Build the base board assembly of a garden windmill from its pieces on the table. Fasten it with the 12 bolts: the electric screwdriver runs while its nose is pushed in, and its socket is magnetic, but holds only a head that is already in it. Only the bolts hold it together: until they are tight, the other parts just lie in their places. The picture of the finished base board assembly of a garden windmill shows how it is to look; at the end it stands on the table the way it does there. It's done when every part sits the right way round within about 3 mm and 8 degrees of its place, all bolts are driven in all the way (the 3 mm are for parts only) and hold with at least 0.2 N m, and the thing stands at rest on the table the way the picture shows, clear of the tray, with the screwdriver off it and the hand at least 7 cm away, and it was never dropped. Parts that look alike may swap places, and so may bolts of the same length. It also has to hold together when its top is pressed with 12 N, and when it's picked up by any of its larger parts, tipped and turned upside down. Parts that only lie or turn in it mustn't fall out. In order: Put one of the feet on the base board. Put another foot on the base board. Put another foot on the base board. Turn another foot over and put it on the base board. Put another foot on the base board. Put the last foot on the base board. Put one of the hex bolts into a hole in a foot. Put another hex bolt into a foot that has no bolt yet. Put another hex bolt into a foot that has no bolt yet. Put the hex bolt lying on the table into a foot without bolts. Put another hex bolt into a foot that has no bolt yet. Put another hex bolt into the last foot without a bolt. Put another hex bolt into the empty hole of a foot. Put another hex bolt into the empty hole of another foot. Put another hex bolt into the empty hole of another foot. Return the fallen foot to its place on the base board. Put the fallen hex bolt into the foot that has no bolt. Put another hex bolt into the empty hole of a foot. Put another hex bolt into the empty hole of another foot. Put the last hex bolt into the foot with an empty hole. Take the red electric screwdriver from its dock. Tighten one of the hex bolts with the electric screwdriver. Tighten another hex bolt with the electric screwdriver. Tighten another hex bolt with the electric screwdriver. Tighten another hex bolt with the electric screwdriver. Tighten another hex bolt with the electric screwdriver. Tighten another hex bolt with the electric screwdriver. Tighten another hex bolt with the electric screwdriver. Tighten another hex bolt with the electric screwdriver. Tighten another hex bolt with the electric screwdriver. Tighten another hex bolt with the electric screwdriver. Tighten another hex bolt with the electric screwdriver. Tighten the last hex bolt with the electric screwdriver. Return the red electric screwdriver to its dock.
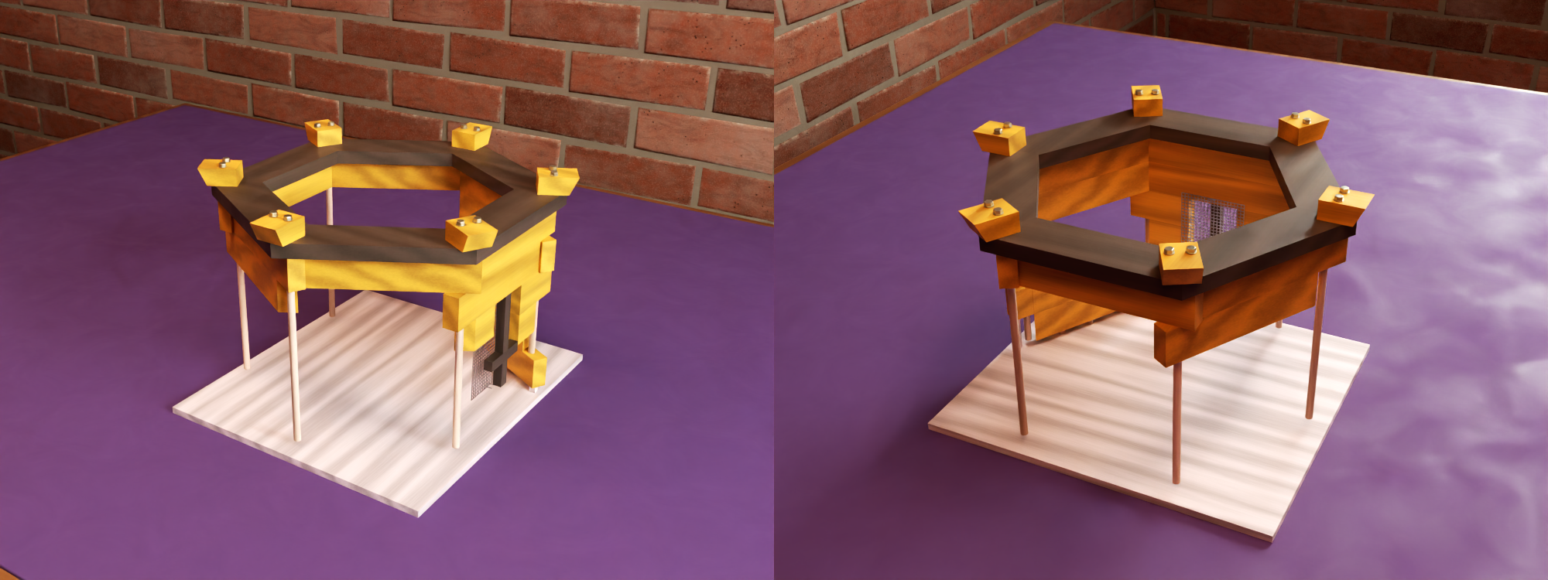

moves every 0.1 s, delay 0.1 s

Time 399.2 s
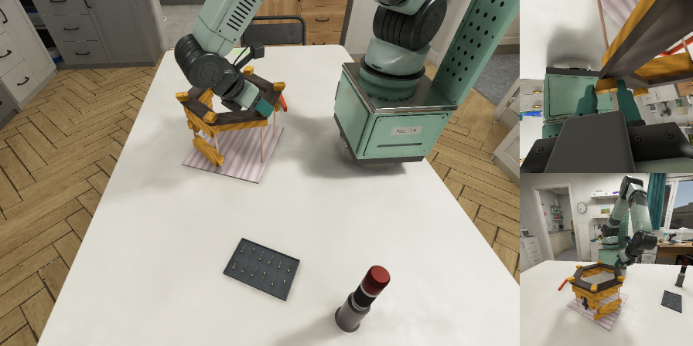C546 R504596400552572547434498575031e528495389

hold
R500501500
hold
hold
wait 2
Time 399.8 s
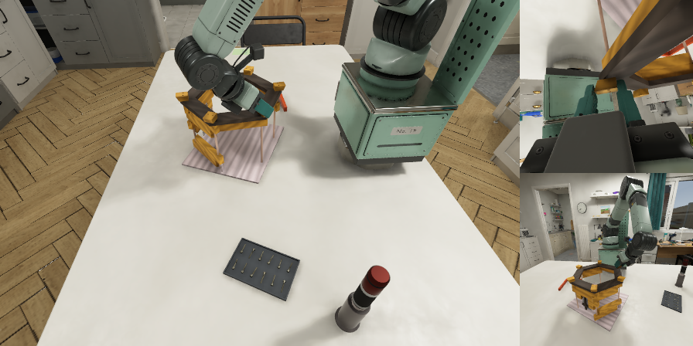C546 R504596400552572547434498575031e527495389

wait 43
R500501500500500500514
R500501500500500500510
hold
hold
hold
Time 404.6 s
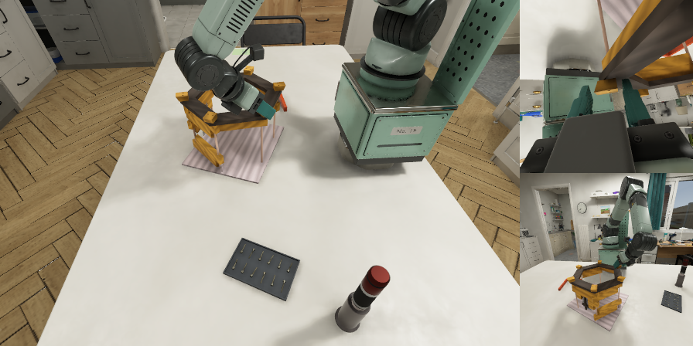C546 R504596400552572547434498575041e527495388

hold
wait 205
R500496499
R498491497
R495484493499499500500
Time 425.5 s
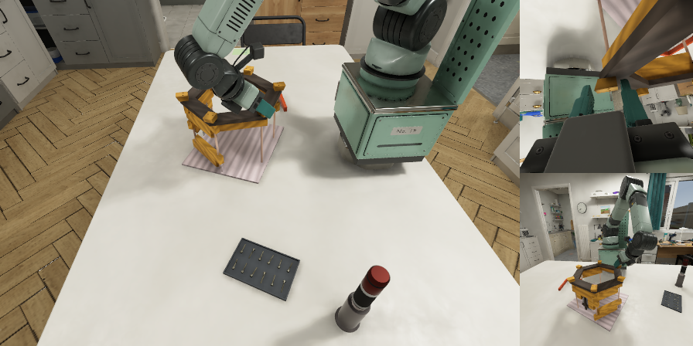C546 R504595400552572547434498575041e528495389

R492478487499498500500
R492482476497497502500
R493495463494494503500
R495508455492493504500e506506484
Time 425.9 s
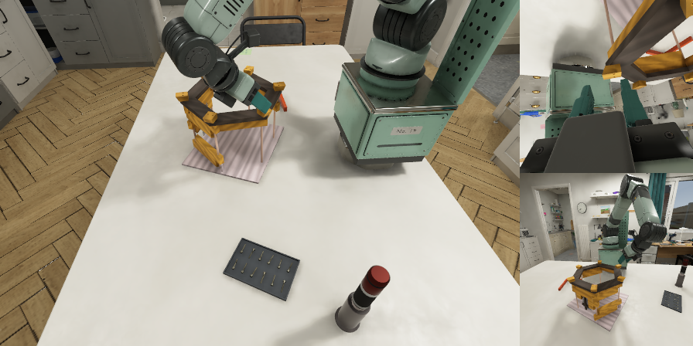C546 R500588392548575546431500573041e530492389

R497516454492493505500
R498521454492493505479
R499525456492493505500
R500527458492494505500
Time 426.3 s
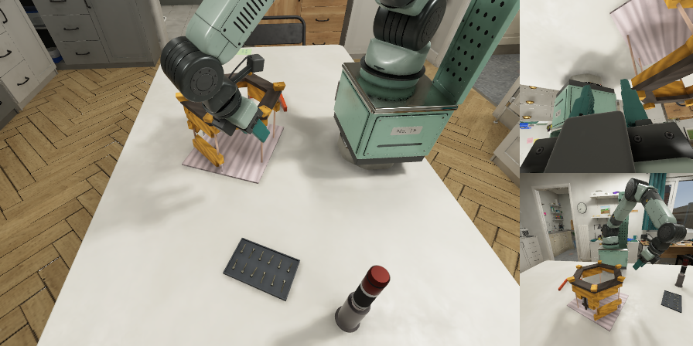C546 R499595371538583541424503564041e532496381

R501529459492494505500
R501530459491493506500
R501531460491493506500
R501531462491493506500
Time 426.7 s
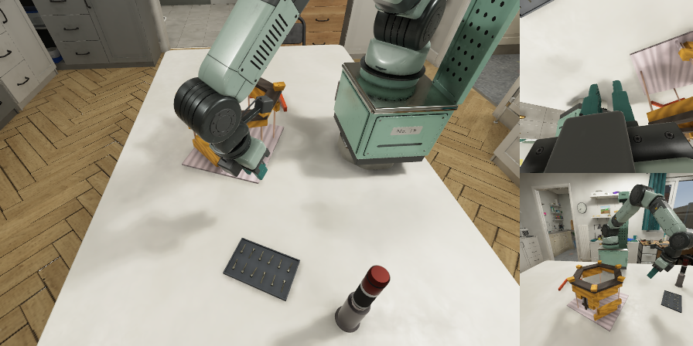C546 R499608353527590534417504556020e532503374

R502532462490493507500
R502534462489493507500
R502535464489493507500
R502534467489493507500
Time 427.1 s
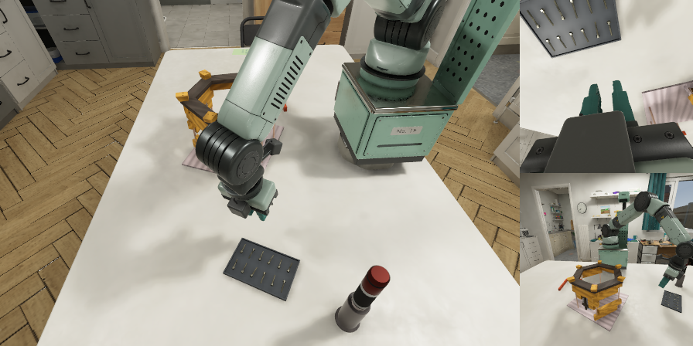C546 R499623336515596523411503546020e533511367

R502531470489493506500
R501527477490494505500
R499523484491495505500
R499518490494497504500
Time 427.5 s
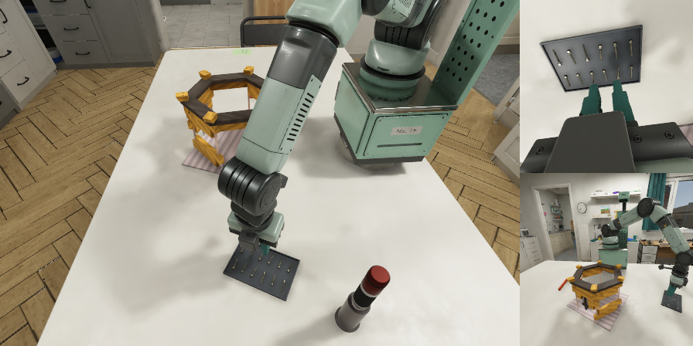C546 R500637324504600507407501536020e533519362

R500514495497499502500
R501509499
R501504500499500500500
hold
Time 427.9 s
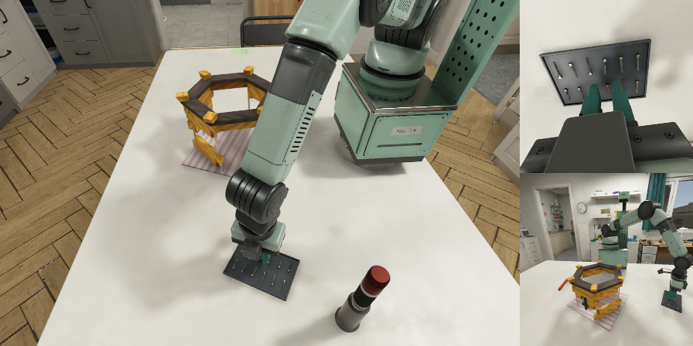C546 R500641322502600505406500535020e532521361

hold
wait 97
R499501500500500500490
R499504500
R499507501500499500500
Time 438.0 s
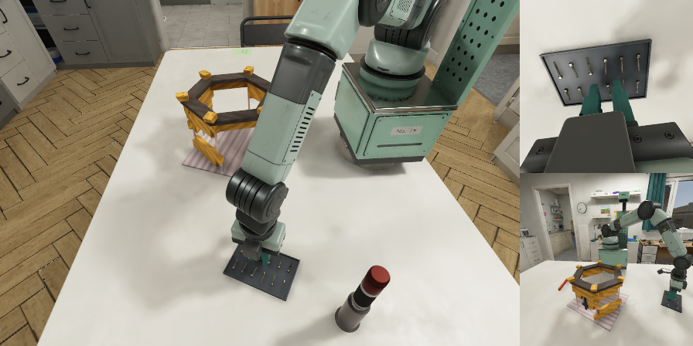C546 R500642322502600504406500535020e532521361

R499508500
R499508499
R499507500
R500506500
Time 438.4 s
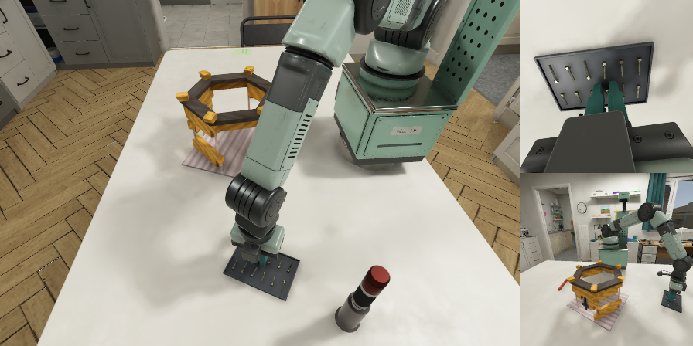C546 R500645322502600504406500534010e531524361

R500503500
hold
R500501500500500500490
hold
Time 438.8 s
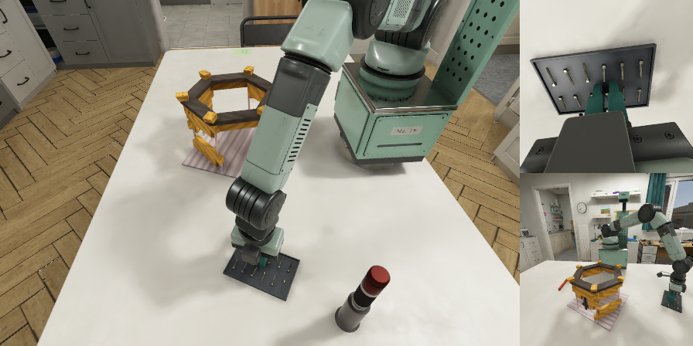C546 R499646322502600504406500534010e531525361

hold
hold
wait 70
R500498501
R500491501
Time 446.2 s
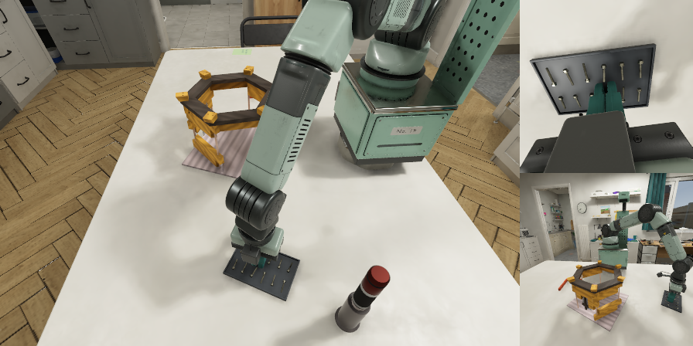C546 R499646323502600504406500534006e531525361

R500481501
R500470503
R499461506499499498500
R497455509496499496500
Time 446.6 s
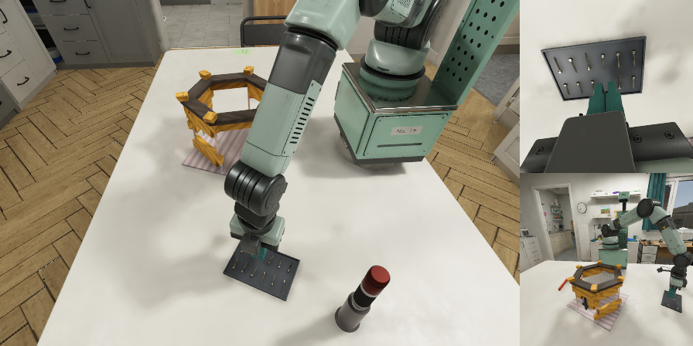C546 R499634324503600503406501534006e532515365

R495452514494499494500e494463532
R495454519492498493500
R494457523491498493500
R492461528490498493500
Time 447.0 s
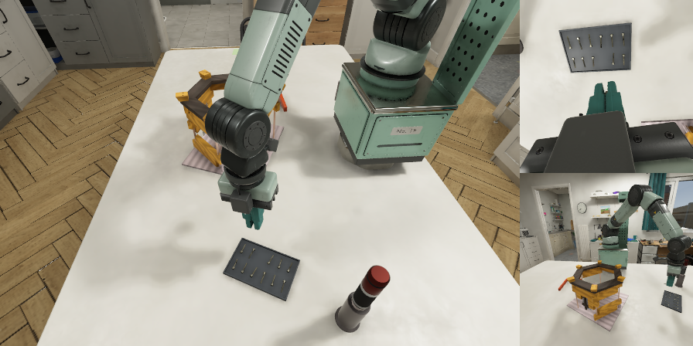C546 R497616331510599493406512531006e530503376

R492463532489498493500
R492466536489498494500
R493469538488499495500
R492471540488499496500
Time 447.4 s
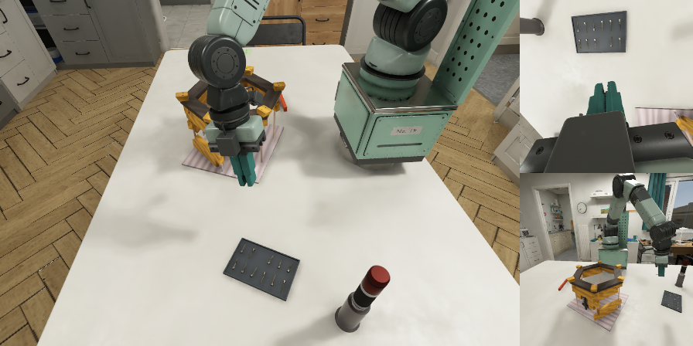C546 R494600345519596478406524525006e526491398

R493474540488499497500
R494475542487499498500
R495476544486500498500
R495479544486500499500
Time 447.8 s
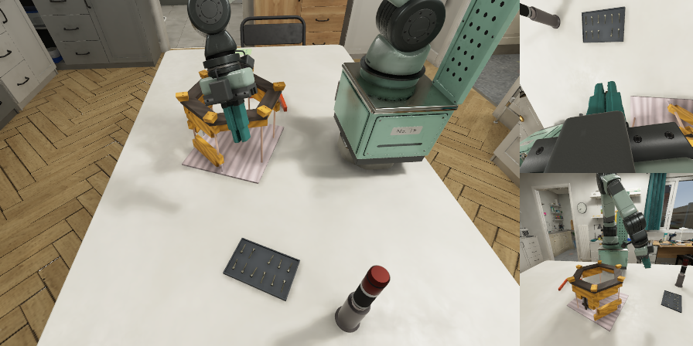C546 R491588364522589460407532519006e528483421

R494481547486500500500
R496483547486501500500e512496541
R498484548486501502500
R498486548486501503500
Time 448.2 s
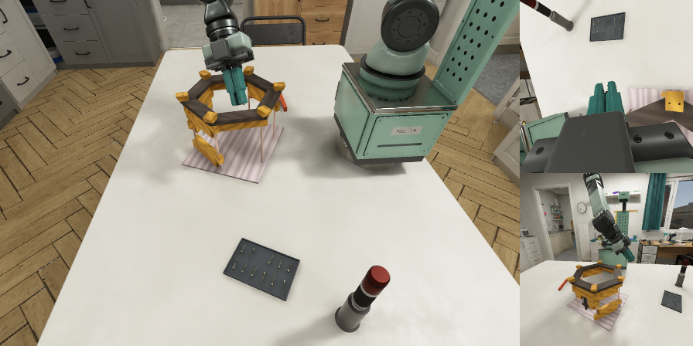C546 R490580385521578441407534513006e533480441

R497488548486502503500
R496490547485503504500
R497492547485503505500
R498494548486504506500
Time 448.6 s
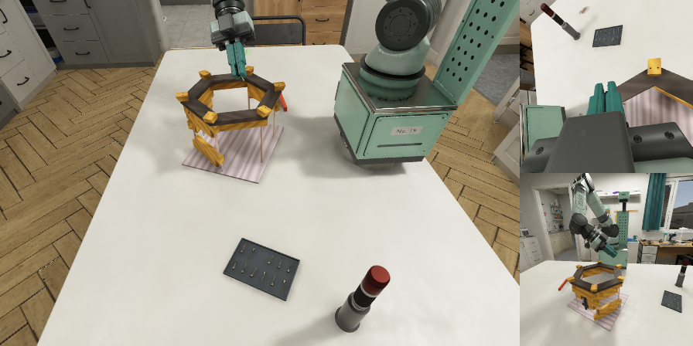C546 R489575406513565425405530509006e539481459

R498495549486505507500
R498496550486505509500
R498498550486506510500
R500502549486506510500
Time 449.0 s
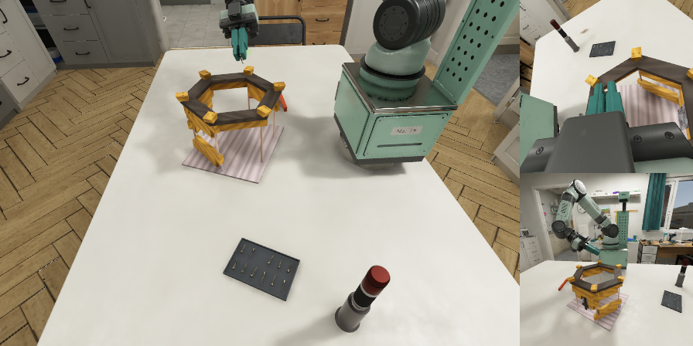C546 R488573430498546411402519512006e547489480

R501505546487507510500
R502509543487508510500
R502512540488508511500
R502514533490508511500
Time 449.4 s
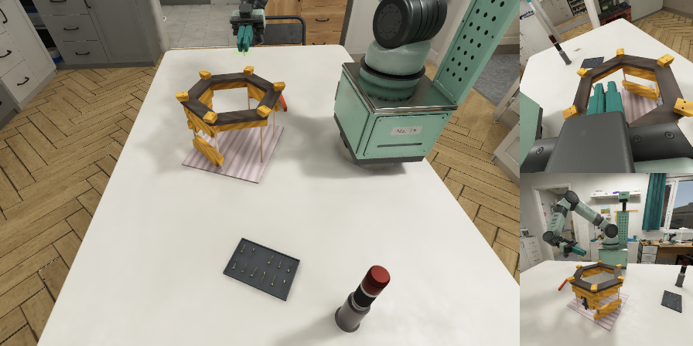C546 R489575448484529406402507519006e553498493

R503517526492507509500
R502520517494505506500
R500520509497503504500
R500517504
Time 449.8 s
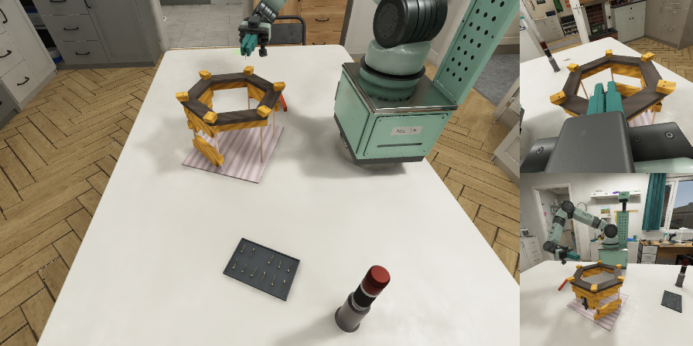C546 R490584458472515405404497528006e559514506

R500512501
R500505500
hold
hold
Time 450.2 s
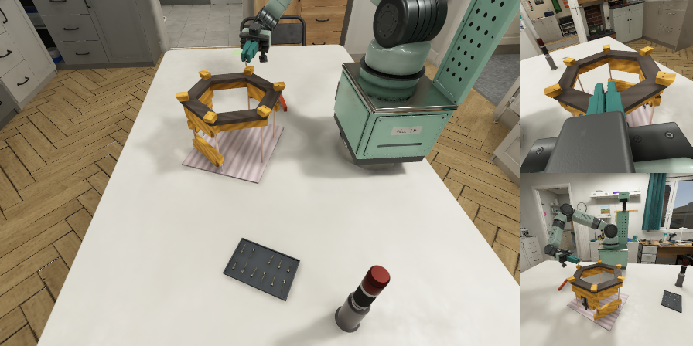C546 R490587458472515405404497528006e559516507

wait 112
R500501500
R500502499
R500503499
R500503500
